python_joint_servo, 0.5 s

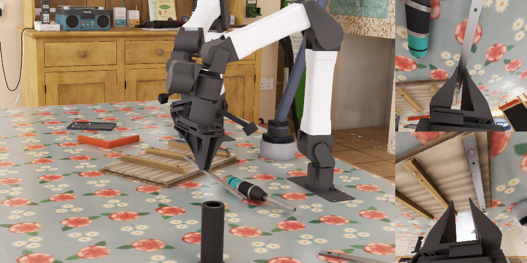R joints 49 3 112 53 76 -62, 260 -60 70, -6 31 -95, -92 -38 -6, 32. L joints 11 -1 114 55 87 -59, 353 275 79, 19 -8 -98, 93 35 15, 14. Camera 938 1542 473, -40 -89 -22, -92 40 2
right.servo_j([0.862, 0.058, 1.956, 0.926, 1.318, -1.089])
right.gripper.move(0.032)
left.servo_j([0.184, -0.009, 1.997, 0.953, 1.523, -1.030])
left.gripper.move(0.014)

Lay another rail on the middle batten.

right.servo_j([0.756, 0.062, 2.001, 0.649, 1.082, -1.018])
left.servo_j([0.287, -0.147, 1.998, 0.837, 1.331, -0.848])
left.gripper.move(0.004)
